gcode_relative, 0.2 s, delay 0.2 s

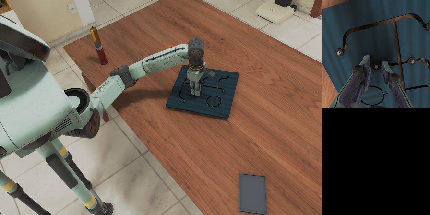R 774 9 44, 0 0 -100, 93 36 0, 24. Base. Camera 178 -699 1014, 31 57 -76, 80 -58 -11

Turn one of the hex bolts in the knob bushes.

G91 G1 X0.3 Y0.0 Z-0.4 A0.1 B-0.1 C-4.2 S27.9
